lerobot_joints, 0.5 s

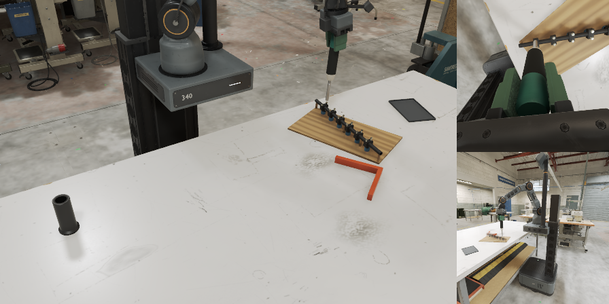R joints -54 23 102 6 46 149, 331 395 252, 2 17 -99, 99 -16 -1, 31. Torso joints 525. Base. Camera 1267 -544 732, -71 42 -57, 51 86 -1
{"j1.pos": -53.8, "j2.pos": 23.0, "j3.pos": 102.4, "j4.pos": 6.2, "j5.pos": 46.2, "j6.pos": 148.7, "grip.pos": 32, "t1.pos": 525.3, "forward.pos": 0.0, "left.pos": 0.0, "turn_left.pos": 0.0}

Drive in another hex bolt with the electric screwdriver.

{"j1.pos": -53.9, "j2.pos": 24.0, "j3.pos": 102.6, "j4.pos": 6.3, "j5.pos": 45.0, "j6.pos": 148.5, "grip.pos": 0, "t1.pos": 525.3, "forward.pos": 0.0, "left.pos": 0.0, "turn_left.pos": 0.0}
